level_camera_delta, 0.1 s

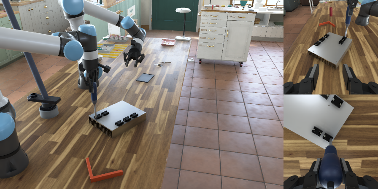R -242 547 1152, 0 100 -1, -22 -1 -97, 34. L -62 548 1479, -19 44 -88, -98 1 22, 44. Camera 781, 0 46 89, 100 0 0

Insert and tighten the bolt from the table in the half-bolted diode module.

R500503500500500500490 L500500500
